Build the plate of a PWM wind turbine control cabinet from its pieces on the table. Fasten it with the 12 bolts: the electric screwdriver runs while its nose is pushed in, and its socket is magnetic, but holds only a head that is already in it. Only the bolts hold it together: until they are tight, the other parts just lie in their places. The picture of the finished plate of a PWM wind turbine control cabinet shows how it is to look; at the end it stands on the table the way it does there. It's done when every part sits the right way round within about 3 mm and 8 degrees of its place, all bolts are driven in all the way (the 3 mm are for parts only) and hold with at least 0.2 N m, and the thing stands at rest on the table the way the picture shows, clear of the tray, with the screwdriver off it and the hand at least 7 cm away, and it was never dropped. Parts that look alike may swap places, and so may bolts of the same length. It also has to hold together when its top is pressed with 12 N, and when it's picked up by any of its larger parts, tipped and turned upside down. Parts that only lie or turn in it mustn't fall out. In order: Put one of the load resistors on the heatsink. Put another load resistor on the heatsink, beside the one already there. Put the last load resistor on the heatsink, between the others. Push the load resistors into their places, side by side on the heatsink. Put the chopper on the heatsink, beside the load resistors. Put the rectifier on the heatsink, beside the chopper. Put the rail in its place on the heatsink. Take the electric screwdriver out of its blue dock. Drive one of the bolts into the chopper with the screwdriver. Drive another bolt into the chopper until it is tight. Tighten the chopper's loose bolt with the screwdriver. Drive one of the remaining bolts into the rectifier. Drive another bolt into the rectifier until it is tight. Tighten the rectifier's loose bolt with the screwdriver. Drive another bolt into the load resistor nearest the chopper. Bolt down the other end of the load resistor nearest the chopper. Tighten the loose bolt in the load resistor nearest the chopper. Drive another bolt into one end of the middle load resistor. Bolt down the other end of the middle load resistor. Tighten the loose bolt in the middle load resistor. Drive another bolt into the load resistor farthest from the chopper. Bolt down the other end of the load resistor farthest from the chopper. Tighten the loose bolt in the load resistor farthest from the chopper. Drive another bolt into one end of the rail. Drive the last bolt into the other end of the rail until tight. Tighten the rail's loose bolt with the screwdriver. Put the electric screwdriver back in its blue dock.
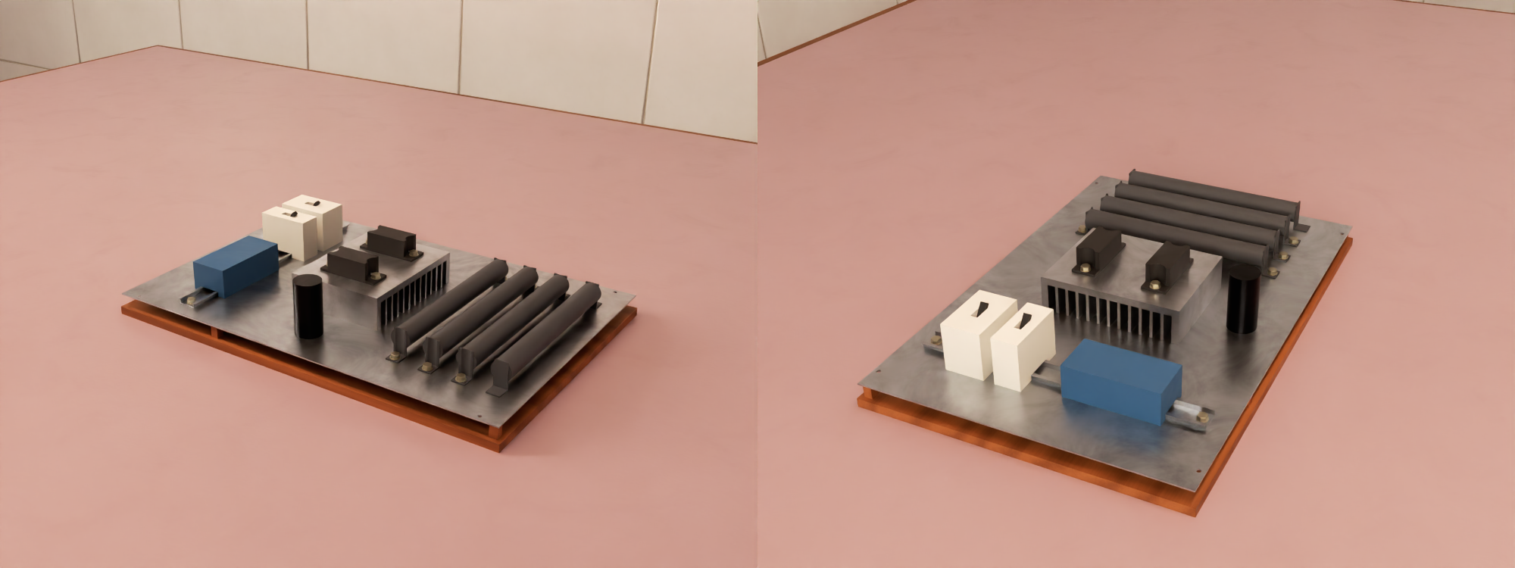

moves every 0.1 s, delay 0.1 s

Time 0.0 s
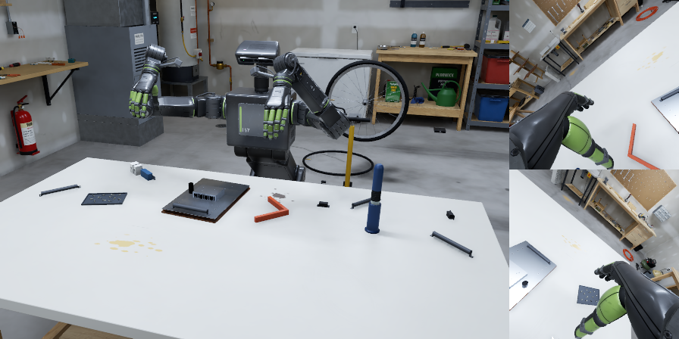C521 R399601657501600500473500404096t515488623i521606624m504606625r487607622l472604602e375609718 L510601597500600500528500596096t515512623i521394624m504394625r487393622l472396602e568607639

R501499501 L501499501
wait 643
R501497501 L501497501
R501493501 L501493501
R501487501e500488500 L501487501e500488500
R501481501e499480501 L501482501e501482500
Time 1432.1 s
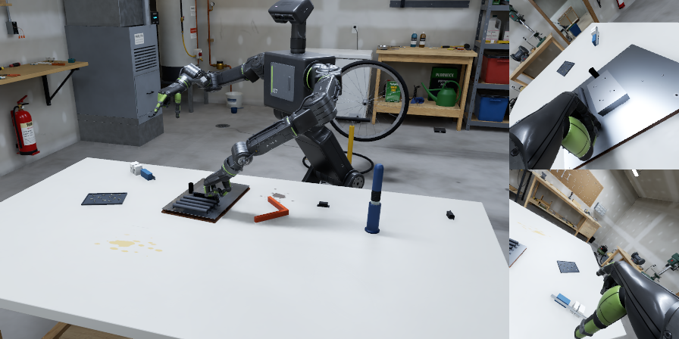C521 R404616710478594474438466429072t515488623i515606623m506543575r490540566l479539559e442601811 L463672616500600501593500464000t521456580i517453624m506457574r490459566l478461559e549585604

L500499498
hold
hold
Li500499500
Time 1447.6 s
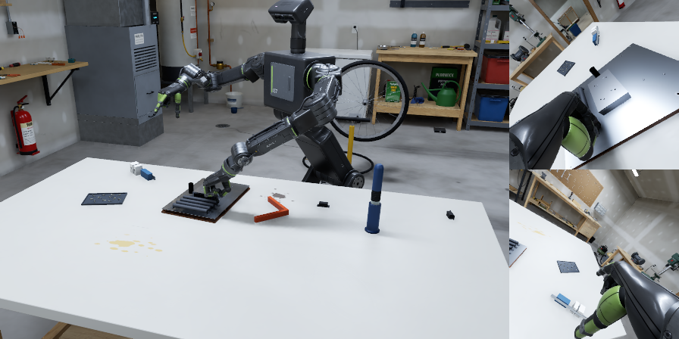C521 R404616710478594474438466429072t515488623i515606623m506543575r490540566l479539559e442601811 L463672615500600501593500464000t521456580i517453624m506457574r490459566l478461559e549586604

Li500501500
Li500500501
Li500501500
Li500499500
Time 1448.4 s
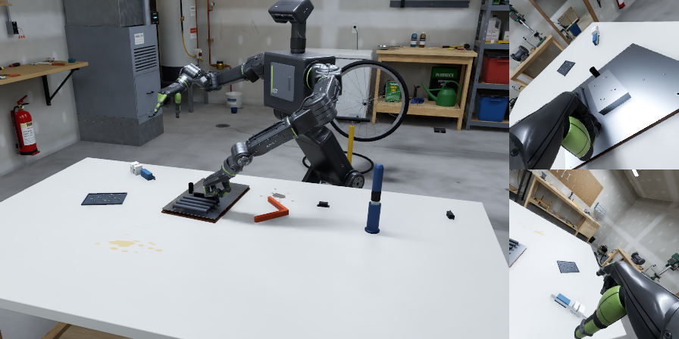C521 R404616710478594474438466429072t515488623i515606623m506543575r490540566l479539559e442601811 L463672615500600501593500464000t521456580i518454624m506457574r490459566l478461559e549586604

hold
Li499497501
hold
Li499497501
Li499497501
Li499497501
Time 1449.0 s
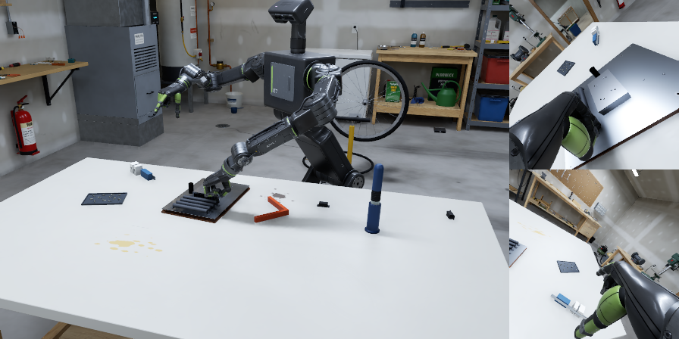C521 R404616710478594474438466429072t515488623i515606623m506543575r490540566l479539559e442601811 L463672615500600501593500464000t521456580i517453624m506457574r490459566l478461559e549586604

hold
hold
hold
Li500501500
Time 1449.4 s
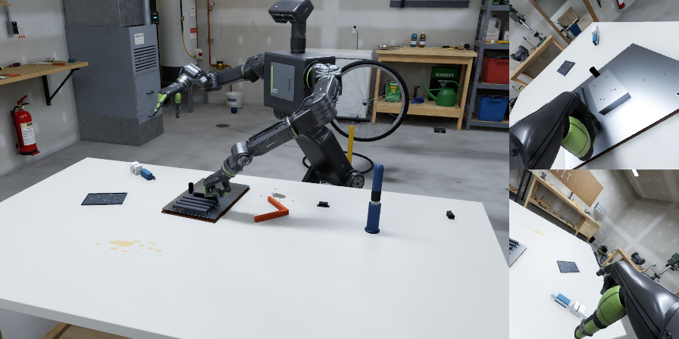C521 R404616710478594474438466429072t515488623i515606623m506543575r490540566l479539559e442601811 L463672615500600501593500464000t521456580i517451625m506457574r490459566l478461559e549586604

hold
hold
Li500501500
hold
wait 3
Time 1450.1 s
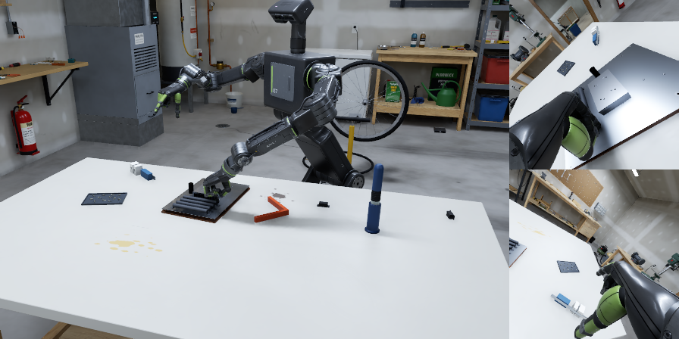C521 R404616710478594474438466429072t515488623i515606623m506543575r490540566l479539559e442601811 L463672615500600501593500464000t521456580i517453624m506457574r490459566l478461559e549586604

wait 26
L501499501
hold
L501499502
L501499502
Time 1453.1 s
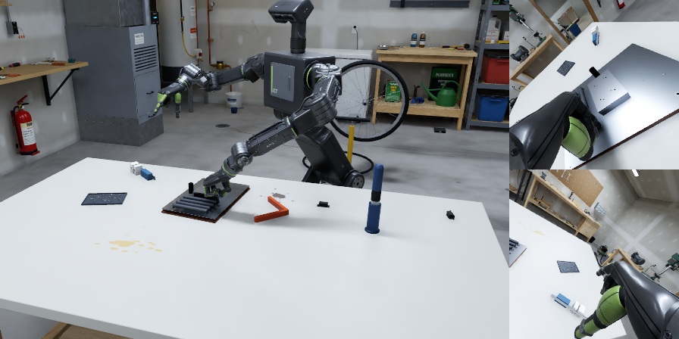C521 R404616710478594474438466429072t515488623i515606623m506543575r490540566l479539559e442601811 L463672615500600501593500464000t521456580i517453624m506457574r490459566l478461559e549586604

L502499502
hold
L501499501
L501499502
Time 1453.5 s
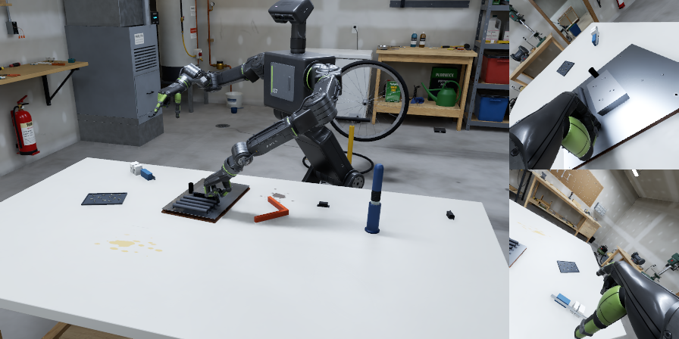C521 R404616710478594474438466429072t515488623i515606623m506543575r490540566l479539559e442601811 L463672616500600501593500464000t521456580i517453624m506457574r490459566l478461559e549585604

L501498502
L502497502
L502495501
L502492501
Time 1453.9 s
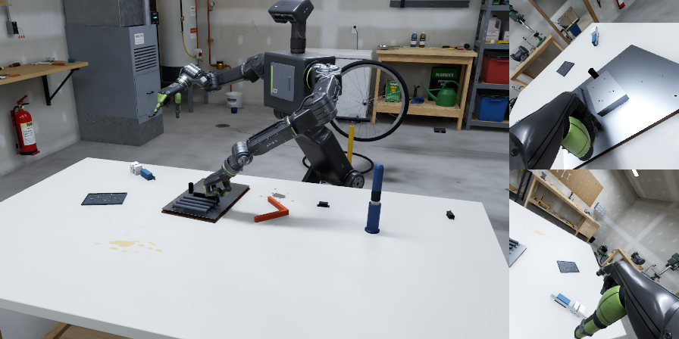C521 R404616710478594474438466429072t515488623i515606623m506543575r490540566l479539559e442601811 L463672616500600501593500464000t521456580i517453624m506457574r490459566l478461559e549585604

L502487501
L502483501
L501481501
L501481500
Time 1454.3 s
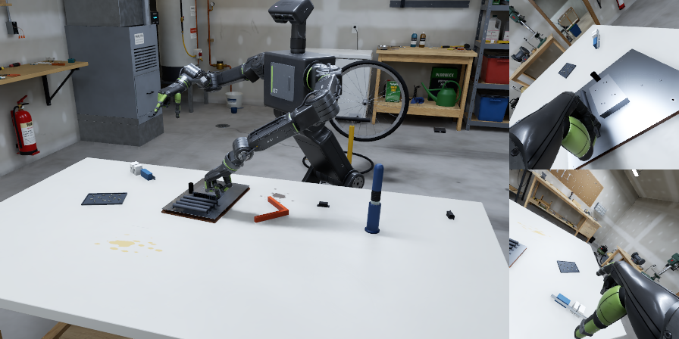C521 R404616710478594474438466429072t515488623i515606623m506543575r490540566l479539559e442601811 L463667616500600501593500464000t521456580i517453624m506457574r490459566l478461559e551582603

L502487500
hold
hold
hold
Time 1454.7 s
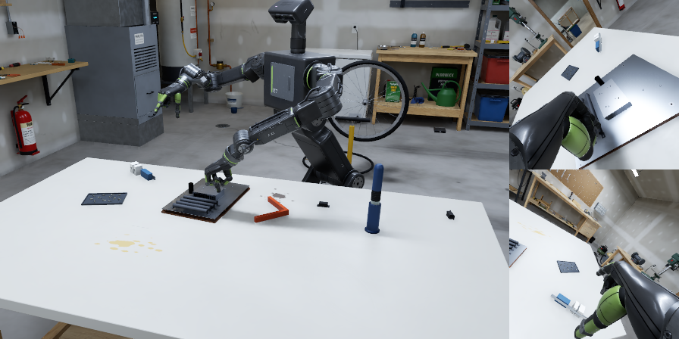C521 R404616710478594474438466429072t515488623i515606623m506543575r490540566l479539559e442601811 L464662616500600501593500464000t521456580i517453624m506457574r490459566l478461559e553579603

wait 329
Lt500499502i500496501m500500501
Lt499502518i499484504m499499512
Lt497519538i501461504m498489532
Lt495542540i505450500m499460546
Lt496551522i506459496m501441535l501500500
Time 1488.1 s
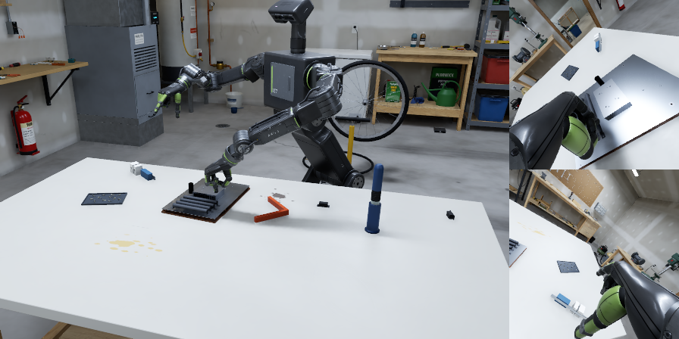C521 R404616710478594474438466429072t515488623i515606623m506543575r490540566l479539559e442601811 L464662616500600501593500464000t520459601i517436628m505455590r490459566l478461559e553579603

Lt498535505i505476495m502457515
Lt499517498i503488496m502476501
Lt499507499m500490500
Lm500494500
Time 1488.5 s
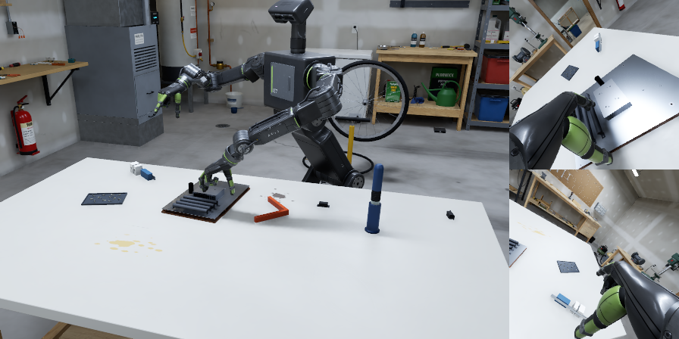C521 R404616710478594474438466429072t515488623i515606623m506543575r490540566l479539559e442601811 L464662616500600501593500464094t516508624i523399626m506400625r490459566l479461559e553579603

hold
hold
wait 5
L503496500500501501500t500499500i500497499m500501500
L508488500500503501500
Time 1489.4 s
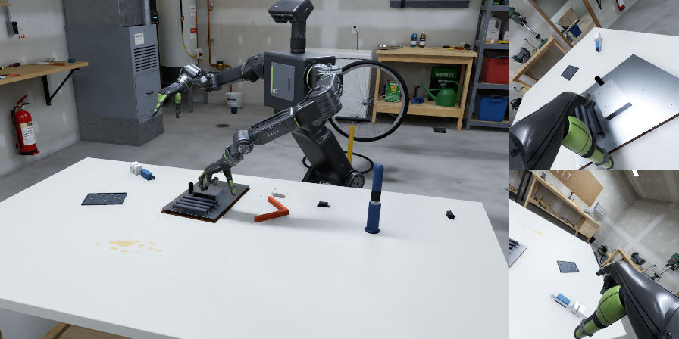C521 R404616710478594474438466429072t515488623i515606623m506543575r490540566l479539559e442601811 L464662616500600501593500464096t515512623i523398626m506394625r490459566l479461559e553579603

L517483501500507500500t500496501i500498499
L529485501499512500500t500497501i501500500m500504500
L540491502500515500500t500495501i500502500m500505500e531499497
L544496503500517500500m500505500
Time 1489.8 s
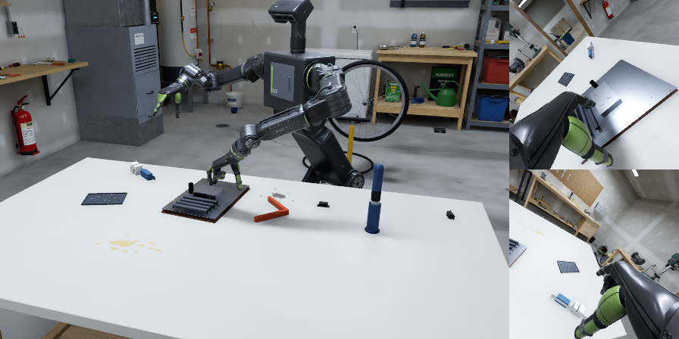C521 R404616710478594474438466429072t515488623i515606623m506543575r490540566l479539559e442601811 L473656617500600500588500452095t515508624i524400626m506397625r490459566l479461559e560578602

L543499503500518500500t500494500i500500499m500505500
L542500503501518499500t500496500i500497498m500505500
L541500503501518499500t500495500i501503498m500505500
L542501503500519499500t500498500i501502498m500501500
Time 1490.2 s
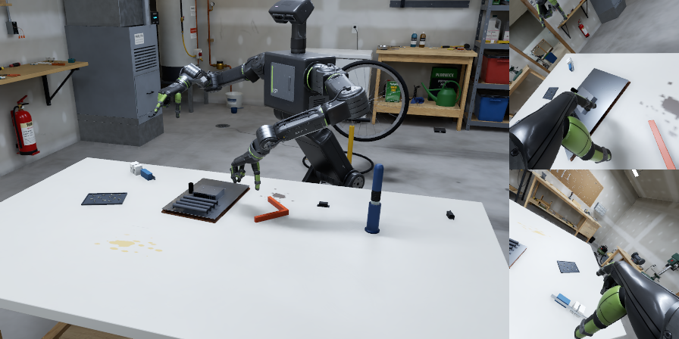C521 R404616710478594474438466429072t515488623i515606623m506543575r490540566l479539559e442602811 L492656618500600500572501431083t515502624i523405627m506403625r490459566l479461559e575579602

L542501503500519500500t500491501i500497499m500504500r500500499l500500499
L542501502500518500500t501477500i499502501m500512500r500500497l500500498
L542500501500518499500t501476499i499506501m500513499l501500497e520496505
Re500500500 L542499502500518499500t502470495i499515501m500516498r500500497
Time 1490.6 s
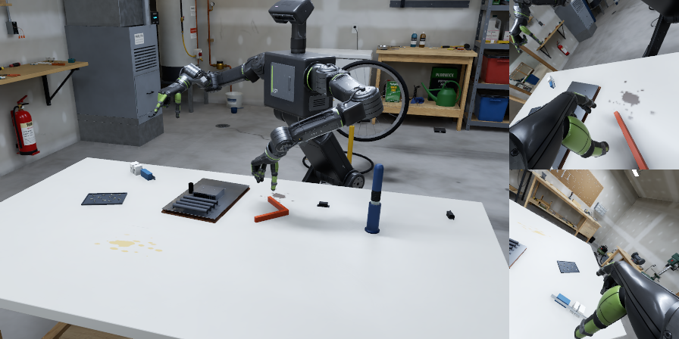C521 R404616710478594474438466429072t515488623i515606623m506543575r490540566l479539559e442602811 L510656619499600500550500413061t516485625i523407627m506413625r490459564l478461558e586580604

L540498502500518499500t501478494i500516498m500515497r500500497l501499498e519497505
L540500504501518499500t499516501i501504498m500498501r500500499l501500500
L539499503500518500500t498521503i501492498m500496502r500500504l500501504
L540501503500518499500t499515503i501502500m500498502r500500502l500500502
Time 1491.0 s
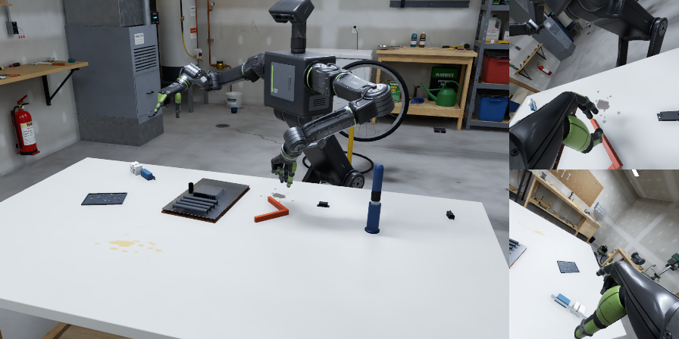C521 R404616709478594474438466429072t515488623i515606623m506543575r490540566l479539559e442601811 L527656620499600500525501403039t516475623i523420625m506422624r490459562l479460556e595578607

L541501503500518499500r500500502l500500502
L541501503500518499500t500499500i500508500m500503500r500500501l500500501
L540502503500518500500t500497500i500506500m500504500
L538505502500517500500t500494500i500502500m500502500
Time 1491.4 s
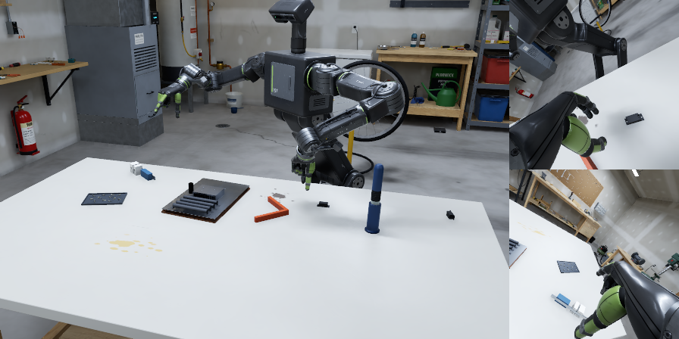C521 R404616709478594474438466429072t515488623i515606623m506543575r490540566l479539559e442601811 L545657621499600500497500400044t515482625i524424626m506424625r490460566l479461559e604577611

L533510502500514499500t501487498i499504499m500504499r500500498l500500498
L524514502500509499500t501480495i499508498m500508497r500500497
L515514501500505499500t500503500i500501500m500502500r499500500l501500500
L506508500r500500502l500500502
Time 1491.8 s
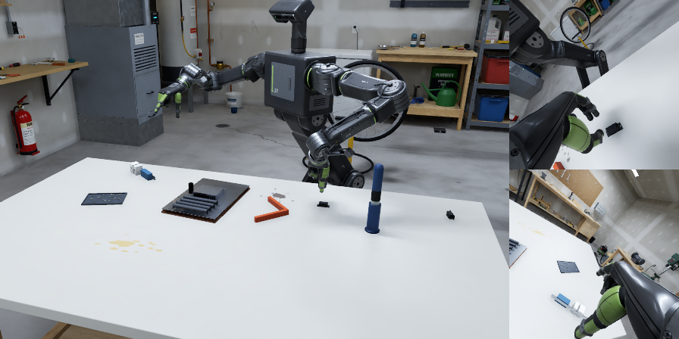C521 R404616710478594474438466429072t515488623i515606623m506543575r490540566l479539559e442601811 L558662622500600501479500402021t516466622i523431624m506431623r490460564l479461558e610577614

L501502501500501500500m500497502r500500502l500500502
hold
hold
hold
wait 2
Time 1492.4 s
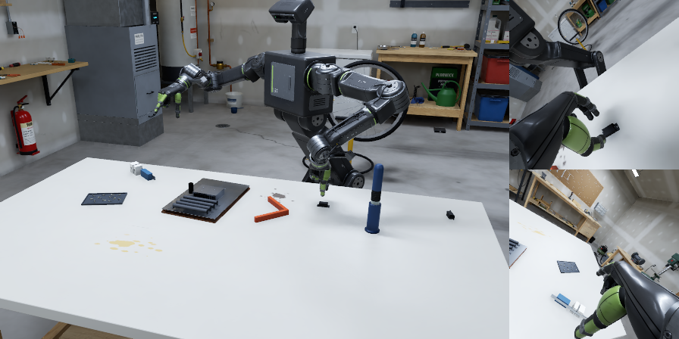C521 R404616709478594474438466429072t515488623i515606623m506543575r490540566l479539559e442601811 L559664622500600501478500402036t515479624i524428625m506428625r490460566l479461560e610577614

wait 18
L501502500
L502511499
L502518499500501500500
L502519499
L501516499
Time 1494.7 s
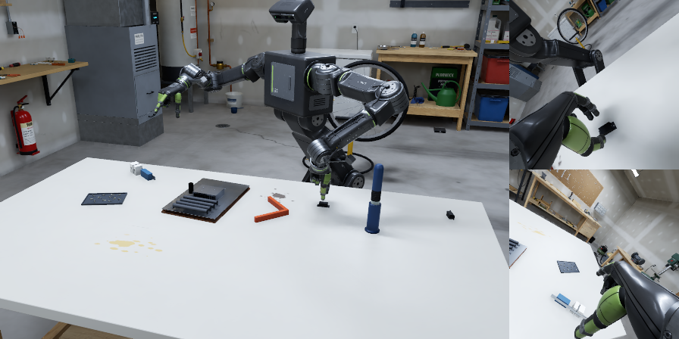C521 R404616710478594474438466429072t515488623i515606623m506543575r490540566l479539559e442601811 L559668622500600501477501403036t515479624i524428625m506428625r490460566l479461560e607578612

L501512500
L501508501
L501506501
L500505500
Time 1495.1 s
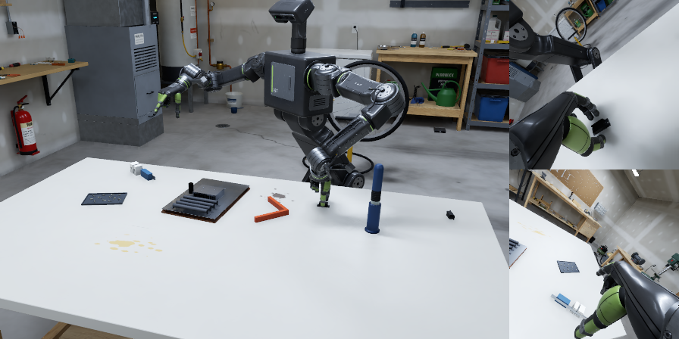C521 R404616709478594474438466429072t515488623i515606623m506543575r490540566l479539559e442601811 L559674621500600501477501403036t515479624i524428625m506428625r490460566l479461560e605579611

hold
hold
Lt500497500i500502500m500503500
Lt500495500i500505500m500505500
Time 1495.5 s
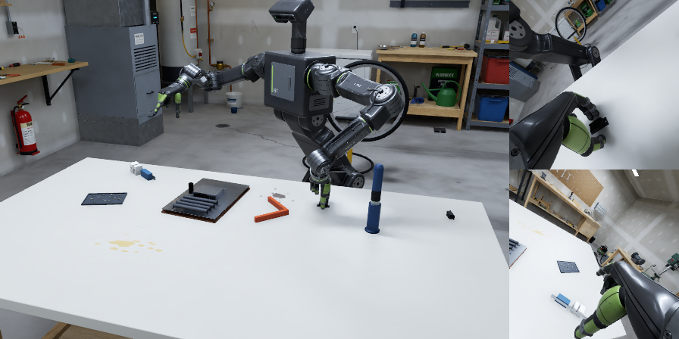C521 R404616709478594474438466429072t515488623i515606623m506543575r490540566l479539559e442601811 L559676621500600501477501403036t515479624i524428625m506428625r490460566l479461560e604580610

Lm500505500
Lt500496500i500505500m500505500
Lt499496500i500505500m500505500
Li500505500m500505500
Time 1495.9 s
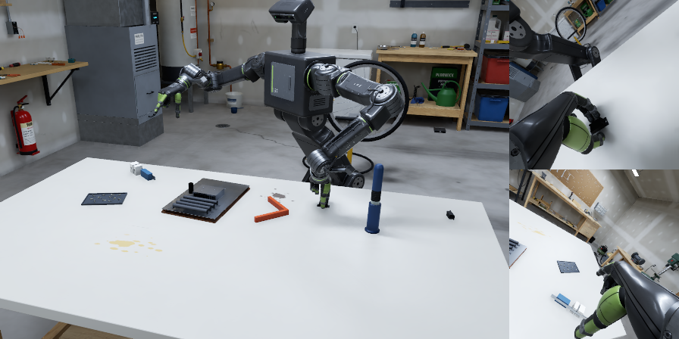C521 R404616709478594474438466429072t515488623i515606623m506543575r490540566l479539559e442601811 L559676621500600501477501403026t516474624i524433625m506434625r490460566l479461560e604580610

Lt500496500i500505500m500505500
Lt500496500i500505500m500505500
Lt500496500i500505500m500505500
Lt500501500i500505500m500503500
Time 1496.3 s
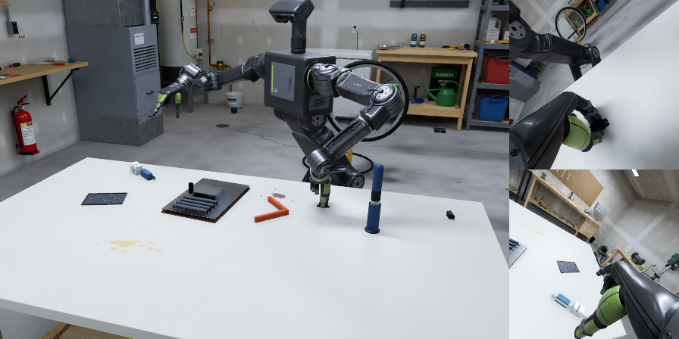C521 R404616709478594474438466429072t515488623i515606623m506543575r490540566l479539559e442601811 L559676621500600501477501403015t515470624i524439626m506440626r490460566l479461560e604580610

Lt500496499i500502499m500502499
Lt501491498i499502499m500503498r500500498l500500498
Lt502486496i499503498m500504497r500500497l501500497
Lt501488496i499504498r500500497
